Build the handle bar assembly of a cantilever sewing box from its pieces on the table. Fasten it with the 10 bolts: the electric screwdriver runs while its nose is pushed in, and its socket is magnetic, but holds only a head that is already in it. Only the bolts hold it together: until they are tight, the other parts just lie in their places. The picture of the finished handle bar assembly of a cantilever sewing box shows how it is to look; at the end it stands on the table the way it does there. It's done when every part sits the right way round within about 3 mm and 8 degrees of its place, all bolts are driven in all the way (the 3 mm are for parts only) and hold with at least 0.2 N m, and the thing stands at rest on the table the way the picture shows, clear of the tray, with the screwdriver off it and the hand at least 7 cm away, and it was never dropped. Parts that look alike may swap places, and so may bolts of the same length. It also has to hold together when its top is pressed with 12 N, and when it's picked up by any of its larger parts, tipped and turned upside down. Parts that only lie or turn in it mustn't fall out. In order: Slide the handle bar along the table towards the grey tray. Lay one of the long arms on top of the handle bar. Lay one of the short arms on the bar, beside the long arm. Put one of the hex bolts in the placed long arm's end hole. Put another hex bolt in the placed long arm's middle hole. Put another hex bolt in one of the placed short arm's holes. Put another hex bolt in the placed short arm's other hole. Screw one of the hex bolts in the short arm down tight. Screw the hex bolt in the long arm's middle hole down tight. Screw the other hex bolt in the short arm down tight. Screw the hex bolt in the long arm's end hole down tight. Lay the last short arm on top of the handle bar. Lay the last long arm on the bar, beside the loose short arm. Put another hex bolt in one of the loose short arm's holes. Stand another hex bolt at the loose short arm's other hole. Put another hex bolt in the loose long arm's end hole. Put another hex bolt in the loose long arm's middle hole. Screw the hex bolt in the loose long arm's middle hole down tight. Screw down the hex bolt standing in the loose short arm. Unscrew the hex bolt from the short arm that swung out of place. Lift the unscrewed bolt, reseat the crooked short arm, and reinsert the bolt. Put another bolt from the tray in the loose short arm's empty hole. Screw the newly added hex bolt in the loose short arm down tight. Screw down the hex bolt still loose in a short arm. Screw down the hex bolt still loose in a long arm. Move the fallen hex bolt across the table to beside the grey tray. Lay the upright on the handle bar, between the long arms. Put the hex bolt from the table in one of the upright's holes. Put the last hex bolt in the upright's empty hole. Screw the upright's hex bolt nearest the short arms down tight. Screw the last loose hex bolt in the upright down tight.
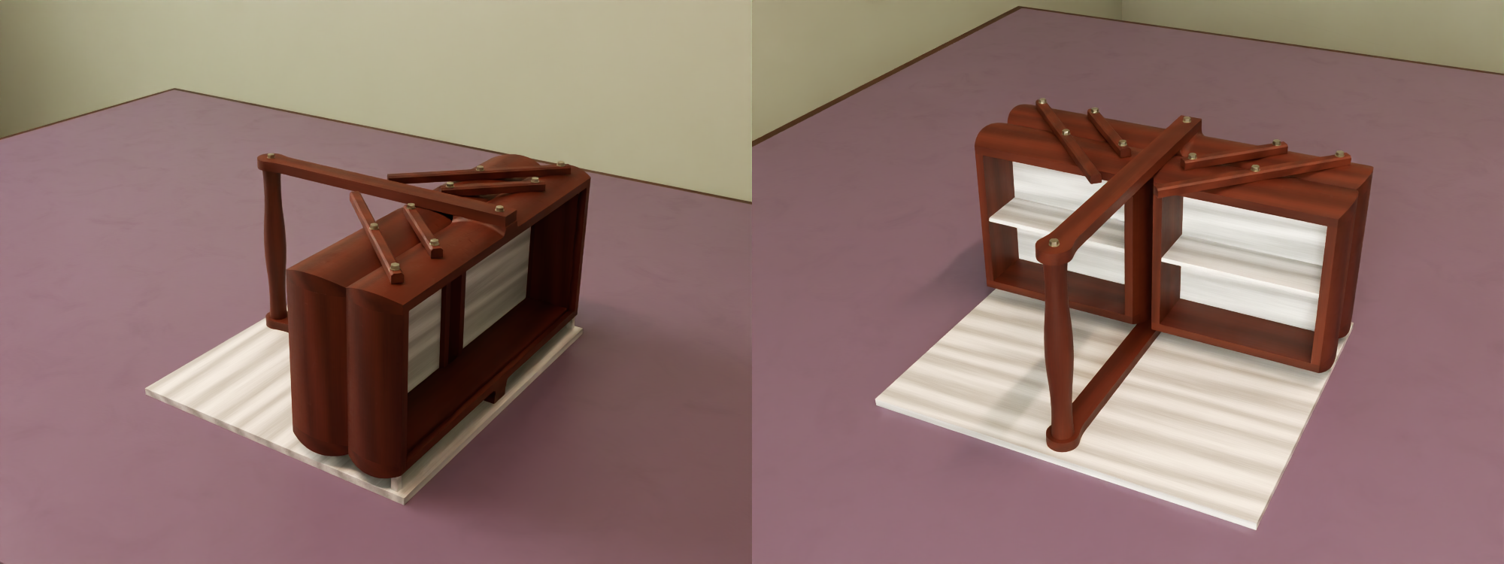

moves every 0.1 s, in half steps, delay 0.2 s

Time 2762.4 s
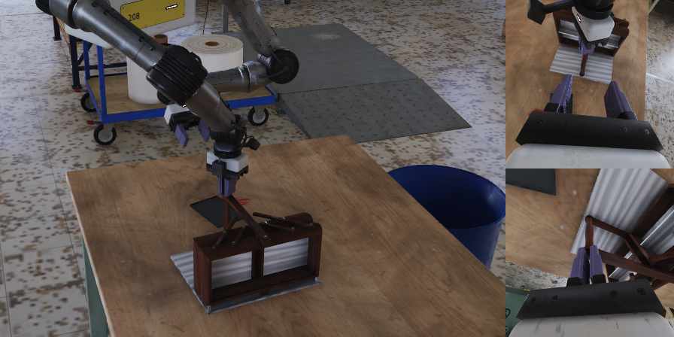C527 R493747693503600497587496450006e467645640 L470724726546551427415500447054e525693794

hold
hold
hold
hold
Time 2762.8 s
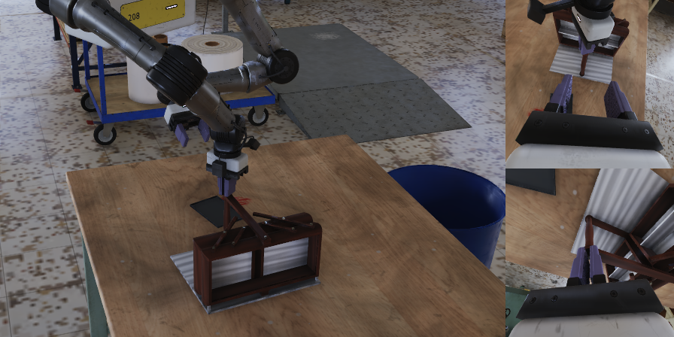C527 R493747693503600497587496450006e467645640 L470724726546551427415500447054e525693794

hold
hold
hold
hold
